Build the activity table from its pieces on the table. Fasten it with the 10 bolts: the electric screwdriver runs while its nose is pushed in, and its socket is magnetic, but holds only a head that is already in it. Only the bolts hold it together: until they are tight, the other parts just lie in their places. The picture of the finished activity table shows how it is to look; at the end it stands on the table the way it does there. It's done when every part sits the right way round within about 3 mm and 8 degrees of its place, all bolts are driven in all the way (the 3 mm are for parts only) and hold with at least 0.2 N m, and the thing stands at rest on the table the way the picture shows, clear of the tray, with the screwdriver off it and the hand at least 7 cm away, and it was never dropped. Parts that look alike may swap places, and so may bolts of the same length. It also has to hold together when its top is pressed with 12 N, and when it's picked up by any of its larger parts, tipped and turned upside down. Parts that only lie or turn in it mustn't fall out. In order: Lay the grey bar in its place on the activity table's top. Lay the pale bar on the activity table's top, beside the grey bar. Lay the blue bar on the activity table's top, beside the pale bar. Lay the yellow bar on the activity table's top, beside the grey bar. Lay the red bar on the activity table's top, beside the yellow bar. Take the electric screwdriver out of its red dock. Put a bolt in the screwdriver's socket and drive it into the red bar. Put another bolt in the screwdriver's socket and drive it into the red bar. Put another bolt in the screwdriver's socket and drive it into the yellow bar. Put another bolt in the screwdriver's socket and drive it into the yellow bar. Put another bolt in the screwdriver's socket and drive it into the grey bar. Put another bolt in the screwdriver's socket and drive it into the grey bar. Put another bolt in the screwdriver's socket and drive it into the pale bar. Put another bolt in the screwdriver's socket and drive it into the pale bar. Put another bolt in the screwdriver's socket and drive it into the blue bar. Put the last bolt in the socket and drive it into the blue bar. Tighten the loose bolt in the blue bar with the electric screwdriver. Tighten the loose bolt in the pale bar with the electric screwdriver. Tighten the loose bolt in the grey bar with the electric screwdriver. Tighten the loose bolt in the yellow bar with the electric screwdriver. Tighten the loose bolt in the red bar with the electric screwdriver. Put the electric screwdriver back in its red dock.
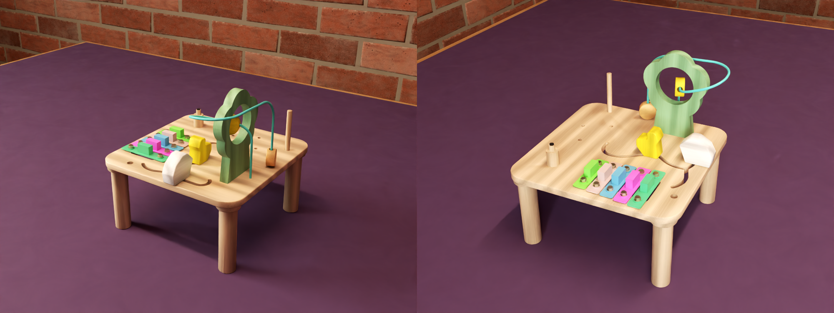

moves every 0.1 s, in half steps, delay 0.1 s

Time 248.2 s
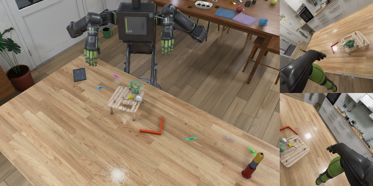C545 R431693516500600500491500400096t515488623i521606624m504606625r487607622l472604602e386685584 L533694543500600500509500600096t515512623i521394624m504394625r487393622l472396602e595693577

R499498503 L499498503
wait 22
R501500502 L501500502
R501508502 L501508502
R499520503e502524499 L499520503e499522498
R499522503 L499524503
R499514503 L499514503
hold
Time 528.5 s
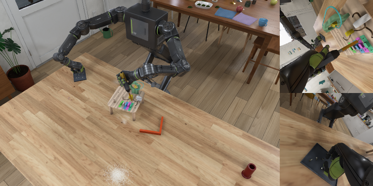C545 R373778583500600500594500535001t517535606i518558608m507543574r490540566l479539560e388705629 L463720481422544456533469411000t563403579i521460583m505470565r489470562l472460570e561718521

hold
hold
hold
hold
hold
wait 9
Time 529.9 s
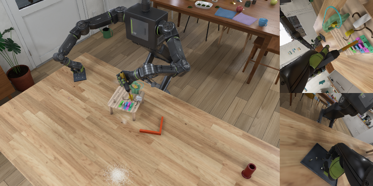C545 R373778583500600500594500535001t517535606i518558608m507543574r490540566l479539560e388705629 L463720481422544456533469411000t563403579i521460583m505470565r489470562l472460570e561718521

hold
hold
hold
hold
hold
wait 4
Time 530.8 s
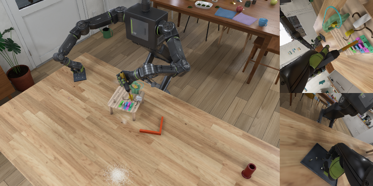C545 R373778583500600500594500535001t517535606i518558608m507543574r490540566l479539560e388705629 L463720481422544456533469411000t563403579i521460583m505470565r489470562l472460570e561718521

hold
hold
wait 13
L501498502
L502502499
L501506497
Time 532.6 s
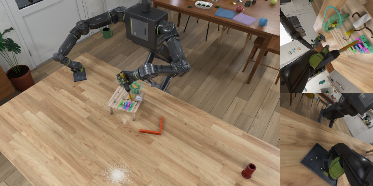C545 R373778583500600500594500535001t517535606i518558608m507543574r490540566l479539560e388705629 L463720481422544456533469411000t563403579i521460583m505470565r489470562l472460570e561718521

L501506497
L501506502
L502506504
L502506504
L501506502
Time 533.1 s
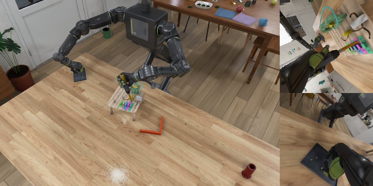C545 R373778583500600500594500535001t517535606i518558608m507543574r490540566l479539560e388705629 L463723480422544456533469411000t563403579i521460583m505470565r489470562l472460570e561719521

L501506502
Li500501496
L499500503
hold
hold
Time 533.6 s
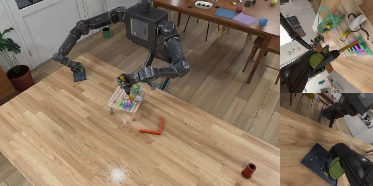C545 R373778583500600500594500535001t517535606i518558608m507543574r490540566l479539560e388705629 L463725480422544456533469411000t563403579i521460583m505470565r489470562l472460570e561720521

L499498503
hold
L499498503
hold
hold
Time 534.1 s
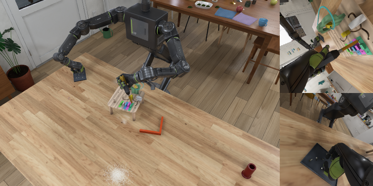C545 R373778583500600500594500535001t517535606i518558608m507543574r490540566l479539560e388705629 L462725480422544456533469411000t564403579i521460583m505470565r489470562l472460570e560720521

L504494500502500504500
L515490495507500510500
R501496502 L526488489511500517500
L529488487513500520500
L529490487513500520500e517512507
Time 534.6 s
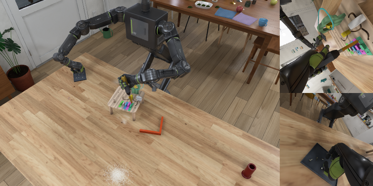C545 R373778583500600500594500535001t517535606i518558608m507543574r490540566l479539560e388705629 L465724478419540458535476410000t564403579i521461583m505470565r489470562l472460570e562721522

L529490487513500520500i500501496
L524490490512500519500
L513494495
Lm500500496
hold
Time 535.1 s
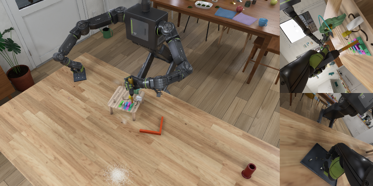C545 R373778583500600500594500535001t517535606i518558608m507543574r490540566l479539560e388705629 L471722475413530461538491408000t564403579i521461583m505470565r489470562l472460570e566725524

hold
Li500501496
hold
hold
hold
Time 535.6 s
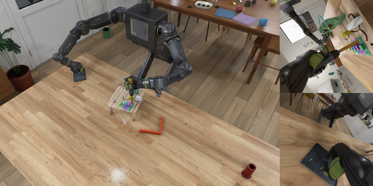C545 R373778583500600500594500535001t517535606i518558608m507543574r490540566l479539560e388705629 L471722475413530461538491408000t564403579i521461583m505470564r489470561l472461570e566725524

Ll500500498
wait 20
L500496504
L496498506
L496500505
L497502504
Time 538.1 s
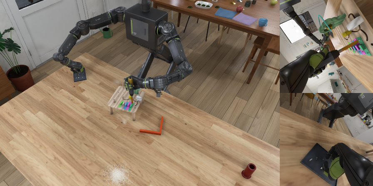C545 R373778583500600500594500535001t517535606i518558608m507543574r490540566l479539560e388705629 L470722475413530461538491408000t564403579i521461583m505470564r489470561l472461569e566725524

hold
L499496503
Li500501496
L503496501
hold
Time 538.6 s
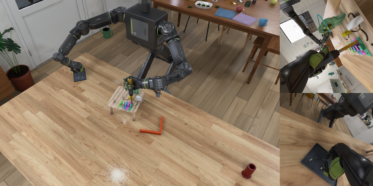C545 R373778583500600500594500535001t517535606i518558608m507543574r490540566l479539560e388705629 L470723475413530461538491408000t564403579i521461582m505470564r489470561l472461569e565725524

L503496505
L499496507
L499496503
L500496500
L504494503
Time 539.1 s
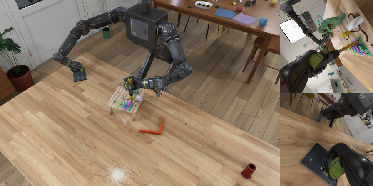C545 R373778583500600500594500535001t517535606i518558608m507543574r490540566l479539560e388705629 L470723475413530461538491408000t564403579i521461582m505470564r489470561l472461569e565725524

L505496504
L502498504
L497498504
L496498502
hold
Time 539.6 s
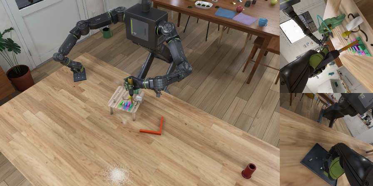C545 R373778583500600500594500535001t517535606i518558608m507543574r490540566l479539560e388705629 L470723475413530461538491408000t564403579i521461582m505470564r489470561l472461569e566725524

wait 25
L501498502
L501502502
L499504503
L499506503
L501510502r500499496
L501510502i500501496
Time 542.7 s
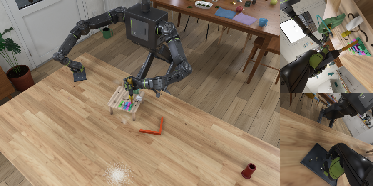C545 R373778583500600500594500535001t517535606i518558608m507543574r490540566l479539560e388705629 L470723475413530461538491408000t564403579i521461582m505470564r489470561l472461569e565725524

L501510502
Ll500500498
L501506502m500499496
L501502502
hold
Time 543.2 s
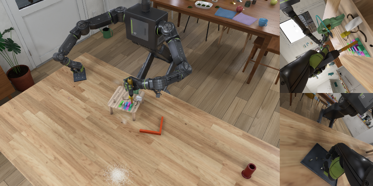C545 R373778583500600500594500535001t517535606i518558608m507543574r490540566l479539560e388705629 L470724475413530461538491408000t564403579i521461582m505470564r489471561l472461569e565726524

R501498502
hold
hold
hold
hold
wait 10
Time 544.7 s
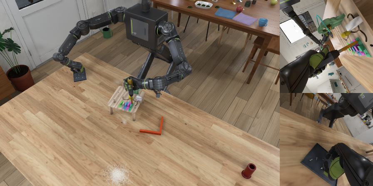C545 R373778583500600500594500535001t517535606i518558608m507543574r490540566l479539560e388705629 L470724475413530461538491408000t564403579i521462582m505470564r489471561l472461569e565726524

hold
hold
hold
hold
hold
hold
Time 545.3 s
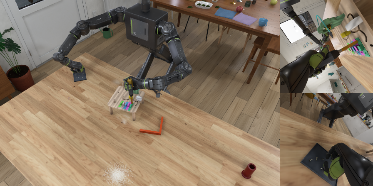C545 R373778583500600500594500535001t517535606i518558608m507543574r490540566l479539560e388705629 L470724475413530461538491408000t564403579i521462582m505470564r489471561l472461569e565726524

hold
R502504508500498500500
R502514517500496500500
R501518520500496500500
R502518513
R503516505
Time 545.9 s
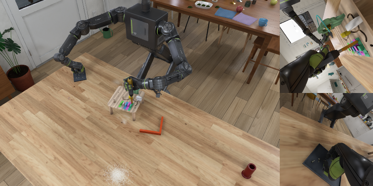C545 R373781585500600500593500537001t517535606i518558608m507543574r490540566l479539560e387706630 L470724475413530461538491408000t564403579i521462582m505470564r489471561l472461569e565726524

R501510502
Ri500501501
hold
hold
Rt500504500i500496501 L501504502
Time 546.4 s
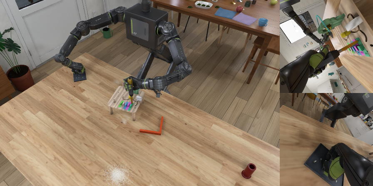C545 R373783586500600500593500538000t518535606i519558607m507543574r490540566l479539560e387707630 L470724475413530461538491408000t564403579i521462582m505470564r489471561l472461569e565726524

hold
Ri500496501
Rt500503500i500496500
Rt500503500i501496500
Rt500503500
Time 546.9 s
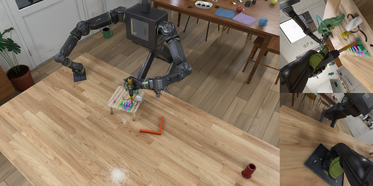C545 R373783586500600501593499538000t518539606i519554607m507543574r490540566l479539560e387707630 L470724475413530461538491408000t564403579i521462582m505470564r489471561l472461569e565726524

Rt500500499i500499500l500500499
Rt500502498i500497498m500500497r500500498l500500497
Ri500498498r500500497l501500497
R498496501i500498499m500500497
R498486501i500498500m500500497r500500497l501501498
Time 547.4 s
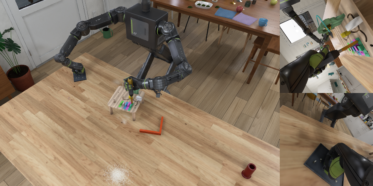C545 R373783586500600501593499538000t518540606i519553607m507543572r491540564l479539557e387707630 L470724475413530461538491408000t564403579i521462582m505470564r489471561l472461569e565726524

R501476502t500501500m500500497
R505474502r499501498l500501498
R505482502
hold
R501498502
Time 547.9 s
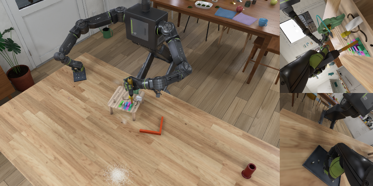C545 R373779586500600500593500538000t518540606i519553608m507543568r490541561l479541555e386704632 L470724475413530461538491408000t564403579i521462582m505470564r489471561l472461569e565726524

Rl500499501
Ri500499499m499500501
Rr500500501
Rt500501500
hold
hold
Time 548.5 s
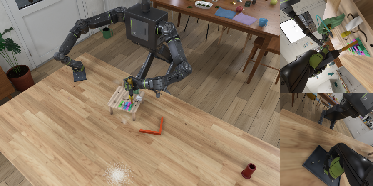C545 R373779586500600500593500538000t518540606i519553608m506543569r490541561l478540556e386704632 L470724475413530461538491408000t564403579i521462582m505470564r489471561l472461569e565726524

hold
hold
hold
hold
hold
Ri500498499
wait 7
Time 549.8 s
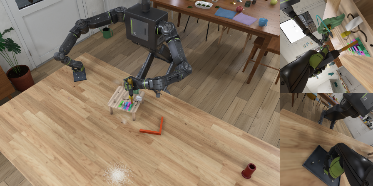C545 R373779586500600500593500538000t518540606i519553608m506543569r490541562l478540556e386704632 L470724475413530461538491408000t564403579i521462582m505470564r489471561l472461569e565726524

hold
hold
hold
hold
hold
hold
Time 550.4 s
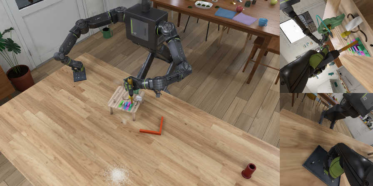C545 R373779586500600500593500538000t518540606i519553608m506543569r490541562l478540556e386704632 L470724475413530461538491408000t564403579i521462582m505470564r489471561l472461569e565726524

hold
hold
hold
hold
hold
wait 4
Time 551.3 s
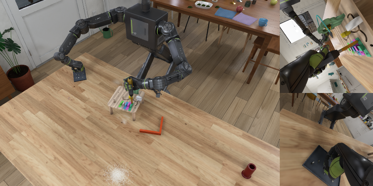C545 R373779586500600500593500538000t518540606i519553608m506543569r490541562l478540556e386704632 L470724475413530461538491408000t564403579i521462582m505470564r489471561l472461569e565726524

hold
hold
hold
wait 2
R499492503495498498500 L503502501
R498482501488498495500 L503498501
